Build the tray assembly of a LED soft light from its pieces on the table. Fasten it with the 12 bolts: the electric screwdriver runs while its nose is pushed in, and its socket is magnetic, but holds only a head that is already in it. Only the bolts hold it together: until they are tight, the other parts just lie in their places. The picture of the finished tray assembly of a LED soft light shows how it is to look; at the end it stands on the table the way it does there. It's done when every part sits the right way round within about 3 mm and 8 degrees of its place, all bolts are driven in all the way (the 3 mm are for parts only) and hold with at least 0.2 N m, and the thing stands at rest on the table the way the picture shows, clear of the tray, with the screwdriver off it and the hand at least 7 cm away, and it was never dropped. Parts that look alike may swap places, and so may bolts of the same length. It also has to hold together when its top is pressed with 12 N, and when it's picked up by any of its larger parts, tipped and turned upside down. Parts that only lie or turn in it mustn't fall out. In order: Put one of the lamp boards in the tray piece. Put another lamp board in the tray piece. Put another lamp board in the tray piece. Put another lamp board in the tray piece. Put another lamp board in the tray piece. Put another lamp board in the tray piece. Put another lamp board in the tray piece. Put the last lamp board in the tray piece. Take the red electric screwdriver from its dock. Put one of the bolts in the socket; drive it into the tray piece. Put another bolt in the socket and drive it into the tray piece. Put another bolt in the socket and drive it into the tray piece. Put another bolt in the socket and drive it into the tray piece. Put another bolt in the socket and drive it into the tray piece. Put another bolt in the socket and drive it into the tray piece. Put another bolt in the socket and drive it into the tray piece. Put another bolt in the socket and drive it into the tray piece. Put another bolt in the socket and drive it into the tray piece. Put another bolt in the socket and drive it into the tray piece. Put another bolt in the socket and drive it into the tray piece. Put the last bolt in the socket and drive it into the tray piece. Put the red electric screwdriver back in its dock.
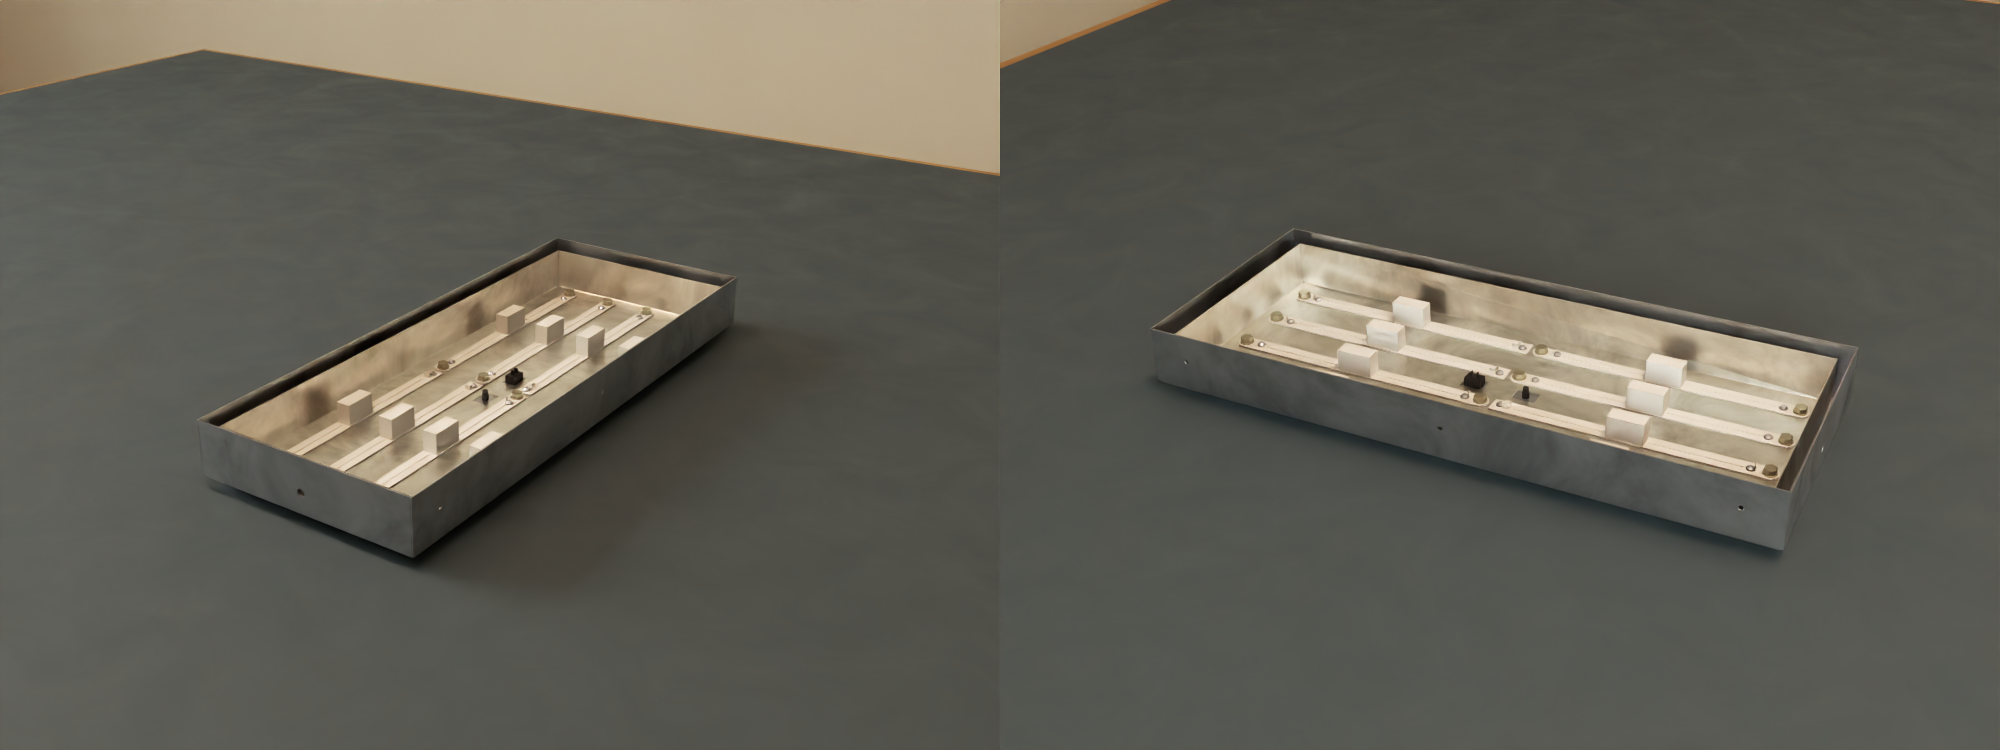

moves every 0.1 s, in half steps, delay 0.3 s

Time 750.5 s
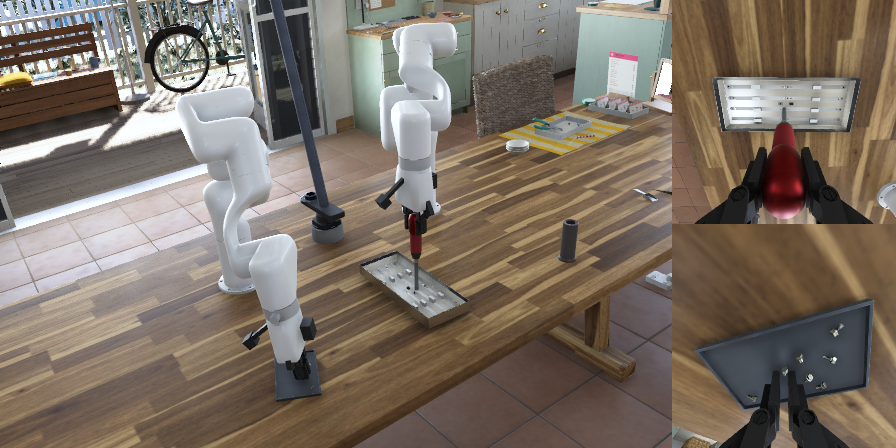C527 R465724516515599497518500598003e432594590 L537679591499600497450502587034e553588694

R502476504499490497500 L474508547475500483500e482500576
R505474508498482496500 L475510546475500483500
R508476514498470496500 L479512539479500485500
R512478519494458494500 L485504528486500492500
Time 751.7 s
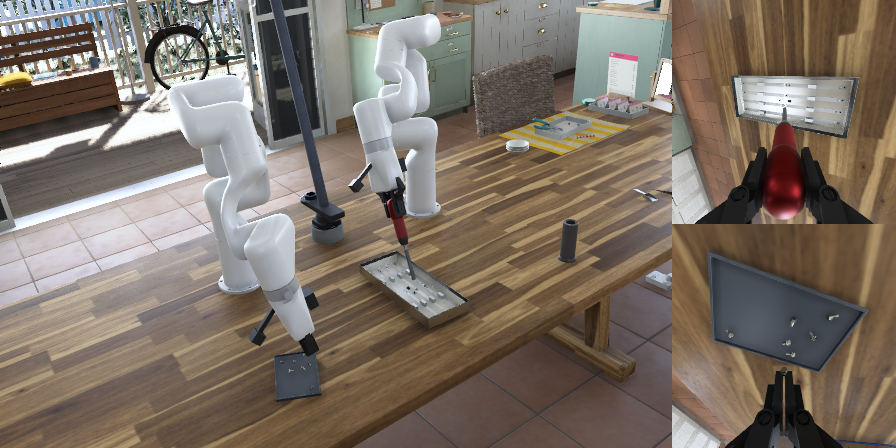C527 R471714526527596501450513586001e426589601 L527676611519591464455541579034e549590729

R514486534482444487500 L500498500
R515488537482442487500
R516490535481444489500
R518494532479444488500
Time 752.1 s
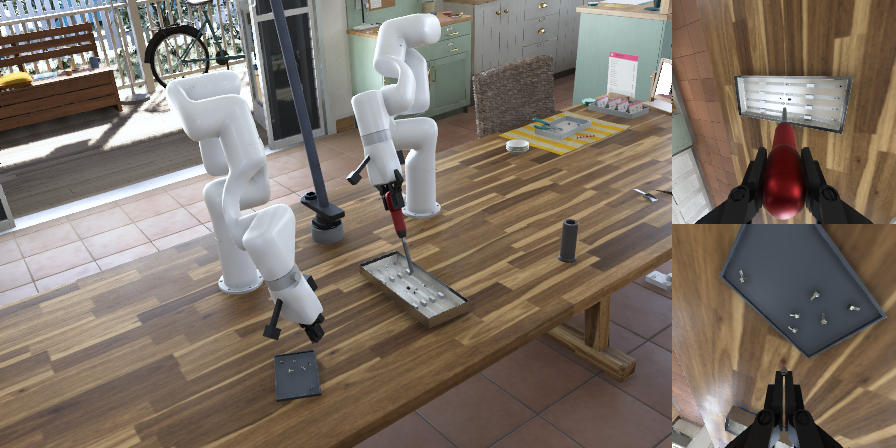C527 R474711534535594503421528555001e423588607 L526673611519591464455540579034e549590730

R519496530478442487500
R520498528478444487500
R521498527477444484500
R522502522477444484500
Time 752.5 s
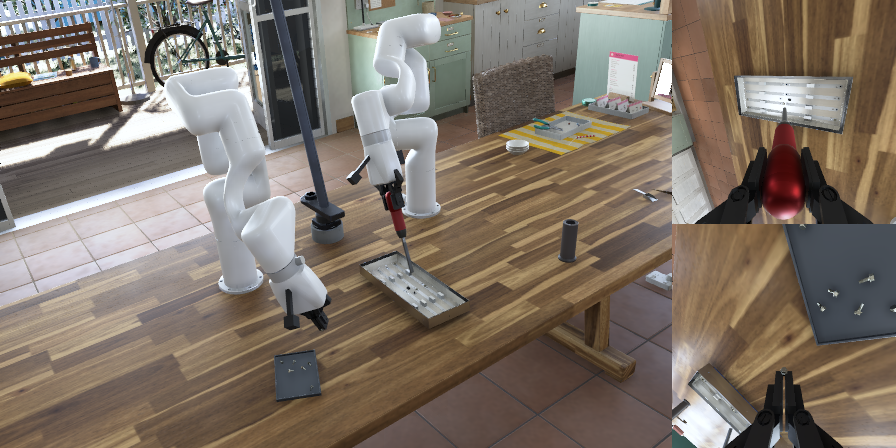C527 R478709541542591505409541512001e422587612 L526673611519591464455540579034e549590730

R523504521476446486500
R526508523474444485500
R525508520474444482500
R524510519474444482500
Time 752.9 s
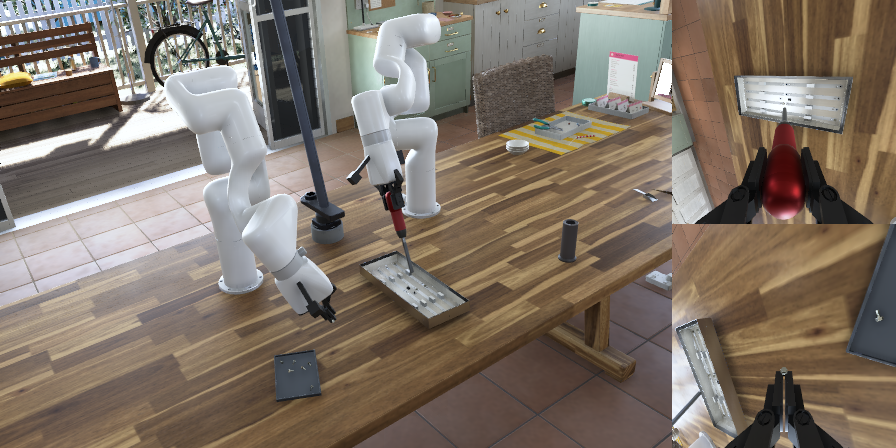C527 R482709547549587509419549467001e422587612 L526673611519591464455540579034e549590730

R524510519472446481500
R524512519470446480500
R524514519470448480500
R525512517468450479500
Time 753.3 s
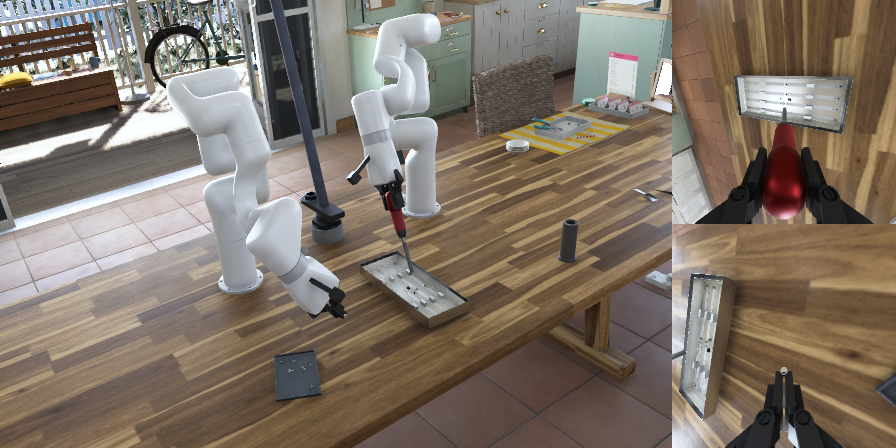C527 R488711551555582514447547429001e424588609 L526673611519591464455540579034e549590730

R525510520468450479500
R524508519468452479500
R523506521468454479500
R520506521468460479500
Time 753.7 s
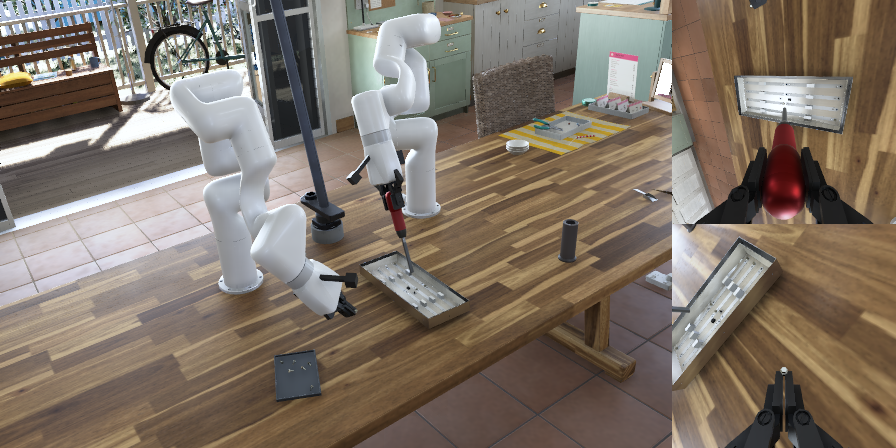C527 R493714555561577518487532406001e427589605 L526673611519591464455540579034e549590730

R516502516474468485500
R511502513481476489500
R506500506486486492500
R501502505493492496500
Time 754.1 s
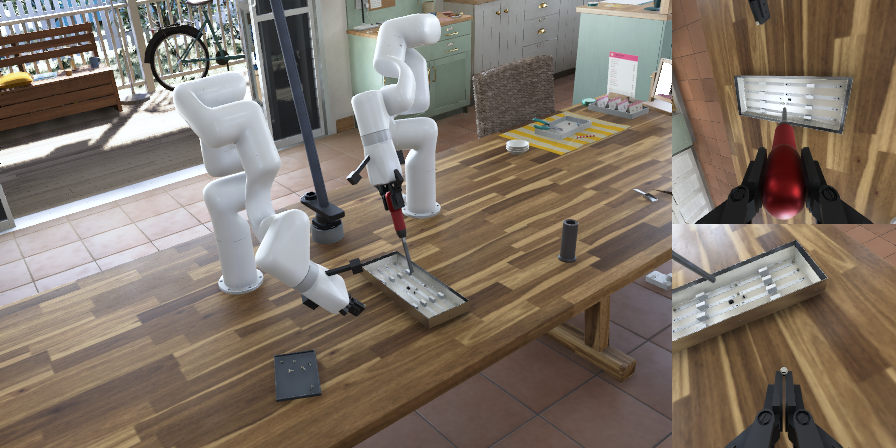C527 R498715560566572521521509403001e428589603 L526673611519591464455540579034e549590730

hold
hold
hold
hold
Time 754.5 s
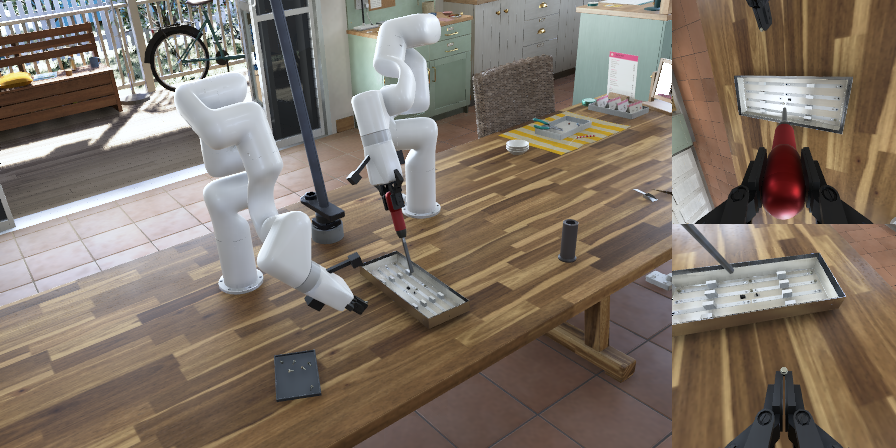C527 R499715561568570522531500405001e429589603 L526673611519591464455540579034e549590730

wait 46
L500494493500498504500
L499490486499492509500
L499484471502486515500
L499480460505482522500
L501476447508478530500
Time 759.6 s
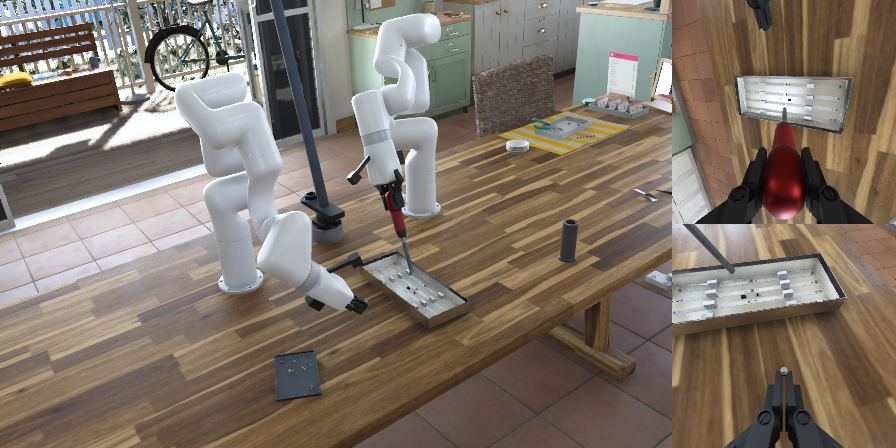C527 R499715561567570522531500405001e429589603 L526672610517592464453539579034e549589729

L501472440509474536500
L500472430511464539500
L495474427513456540500
L491478422518446539500
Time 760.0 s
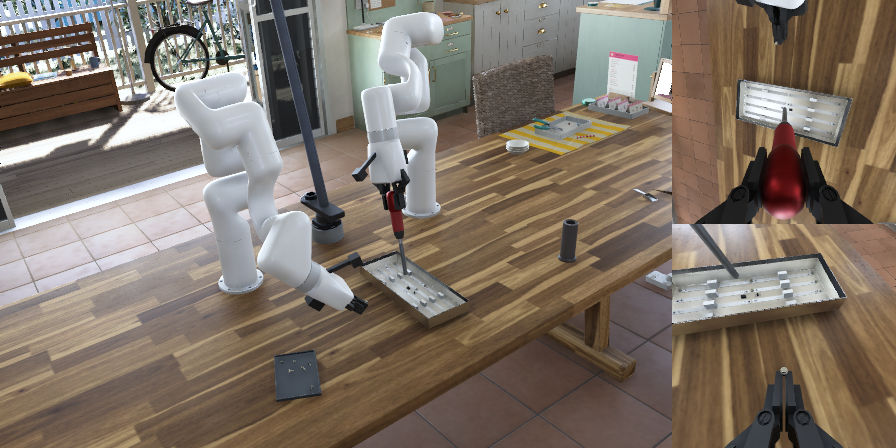C527 R499715561567570522531500405001e429589603 L526668601504595471435525572034e550587717

L488482418520438537500
L484490422522440534500
L486494426524446531500
L487498443518460525500
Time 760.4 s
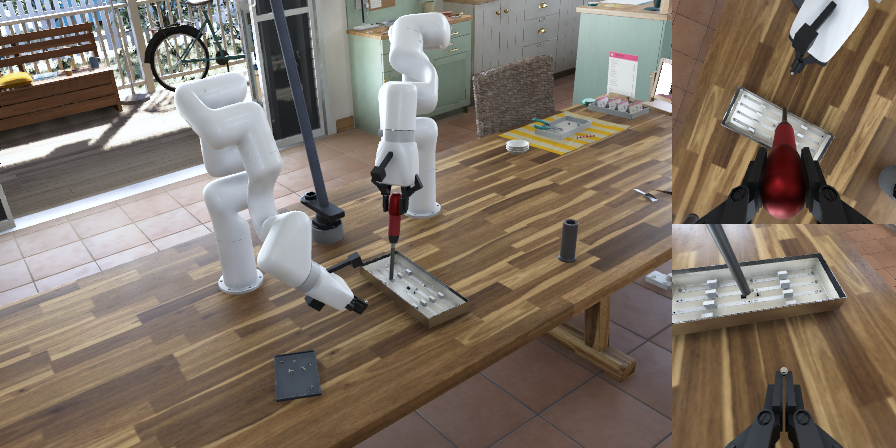C527 R499715561567570522531500405001e429589603 L524663585485597480411495545034e553588698

L491504460513474517500
L495506478507488509500
L496504491502494504500
hold
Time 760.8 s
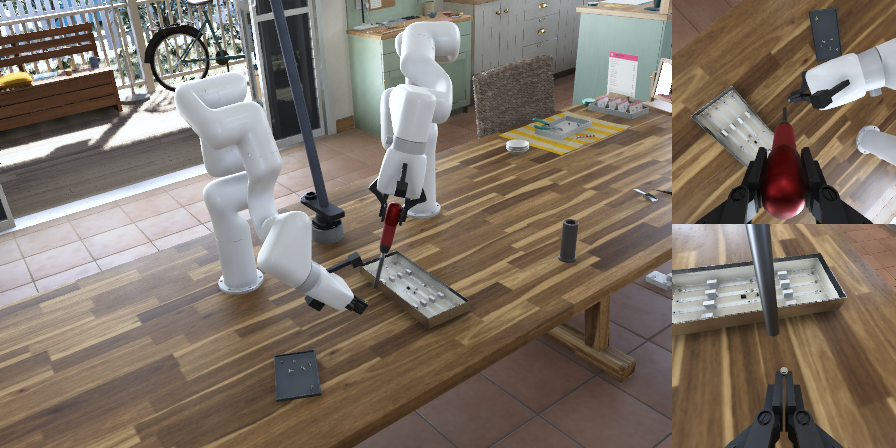C527 R499715561567570522531500405001e429589603 L521663571471595488404472508034e555592682

hold
L500498500
hold
hold
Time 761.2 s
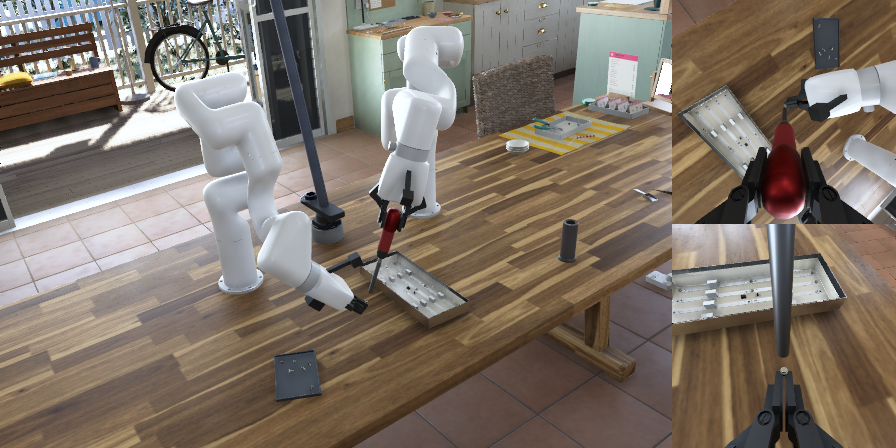C527 R499715561567570522531500405001e429589603 L521664569469594489405469503034e555592681

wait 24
R502496501
R508486502
R511478504
R510480503
R503488502
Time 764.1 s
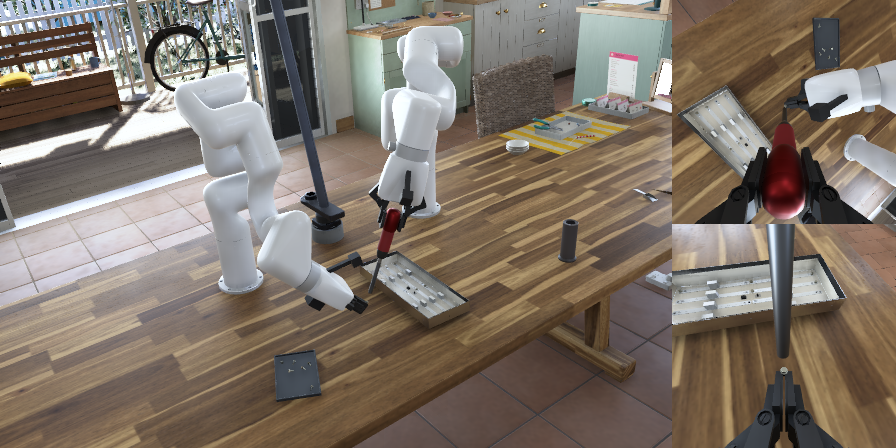C527 R500714561568570522531500405001e428589604 L521664569469594488405469503034e555592681

R502490501
R502492501
hold
R502496501
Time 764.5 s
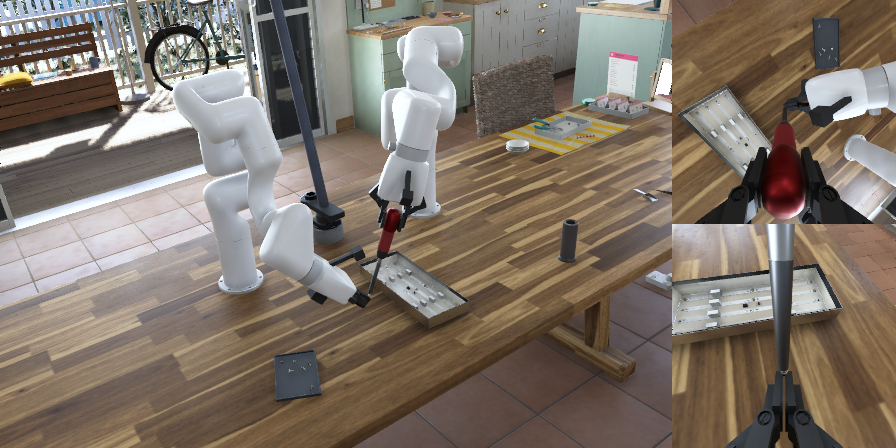C527 R501711562567570522531500405001e427588607 L521664569469594488405469503034e555592681

hold
hold
hold
hold
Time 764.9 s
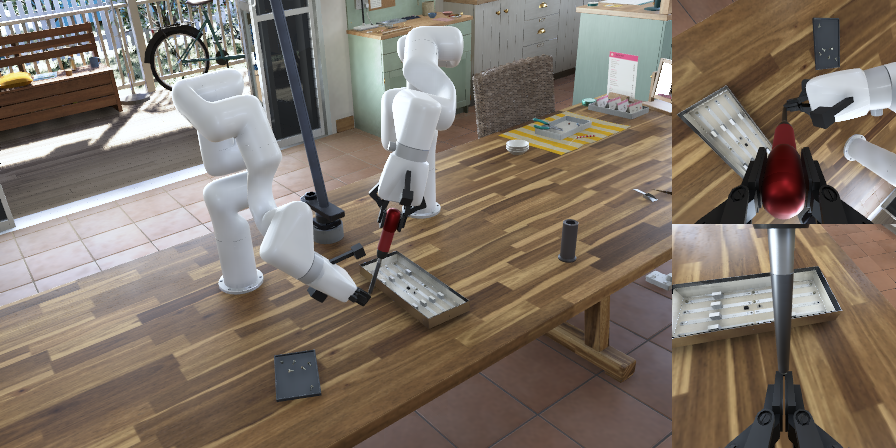C527 R501710562567570522531500405001e426588607 L521664569469594488405469503034e555592681

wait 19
L500500500503490502500
L500500500509476505500
L499502502516452508500
L499502502524428510500
L496502502529416510500
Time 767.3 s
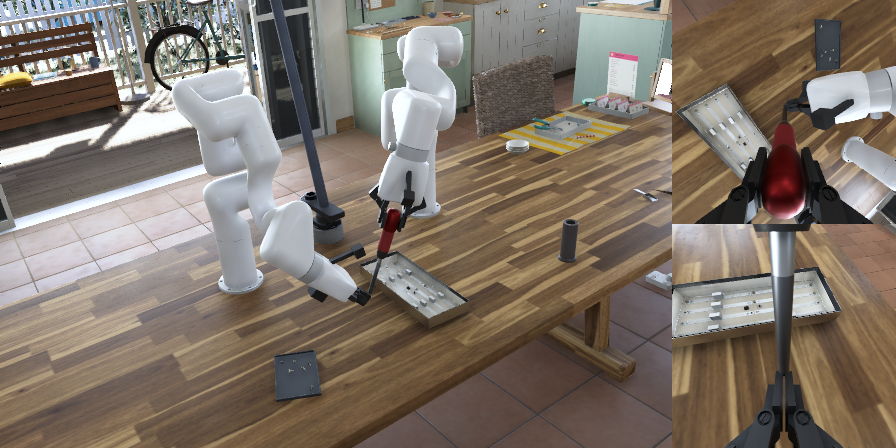C527 R501710562567570522531500405001e426588607 L521664569468594489406467494034e555592681

L499502502529414510500
L499502502531412511500
L499500502528414512500
R501498498 L499500502531412511500
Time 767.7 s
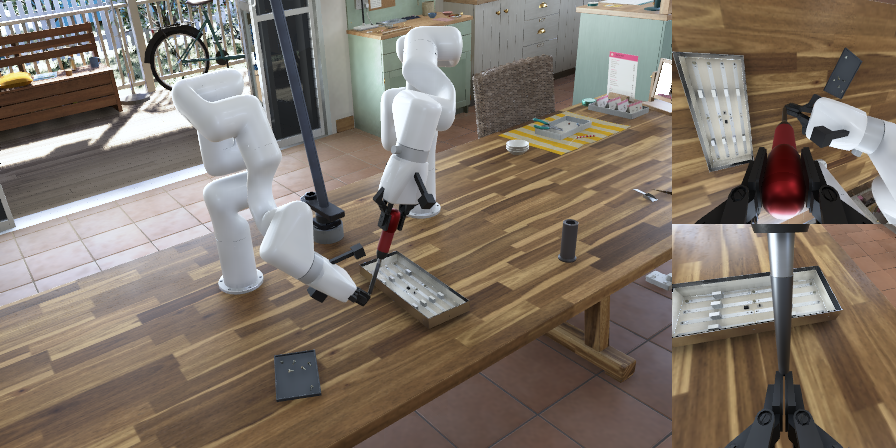C527 R501710562567570522531500405001e426588607 L521665569469594488430469436034e554592681

L499500502531412511500
L499500502531412511500
L499500502531414511500
L497500501519444507500
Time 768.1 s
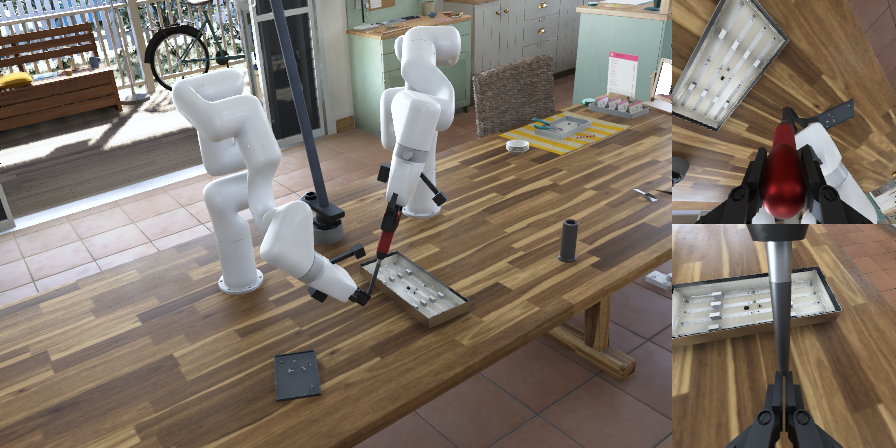C527 R501710562567570522531500405001e426588607 L520665569469594488479481404034e554592682

L499502502
L499502502502496501500
hold
hold
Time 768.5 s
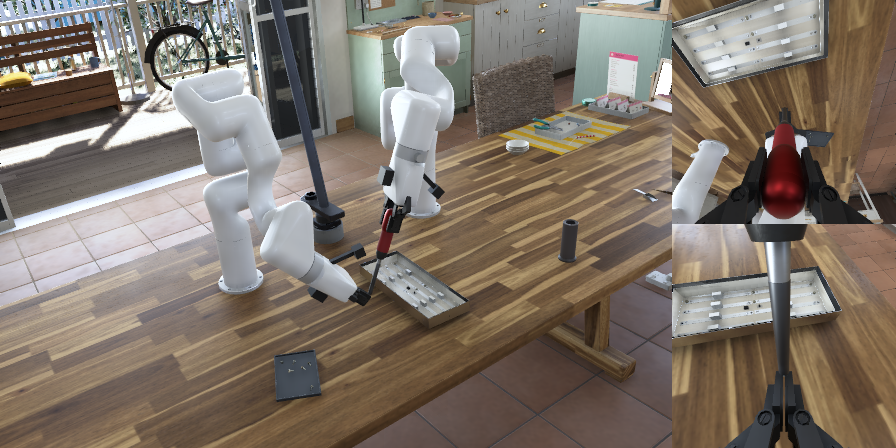C527 R501710562567571522531500405001e426588607 L520665570468594488530498405034e553592682

L500500500
hold
hold
R500498500
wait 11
R500498500501500498514
R500500500501500498503
hold
R499498502500500500500
